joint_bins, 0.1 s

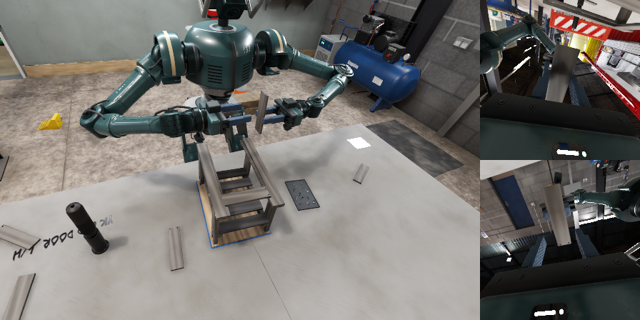R joints 40 55 -37 119 -39 45 -63, 386 -67 362, -1 100 0, -100 -1 0, 57. L joints 76 57 -86 120 -5 27 83, 386 10 332, 1 -100 -1, 100 1 1, 37. Torso joints 387. Base. Camera 918 -358 735, -63 36 -69, 41 91 10

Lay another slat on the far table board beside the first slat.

130 125 125 128 125 125 130 125 128 128 128 128 128 128 128 73 128 128 128 128
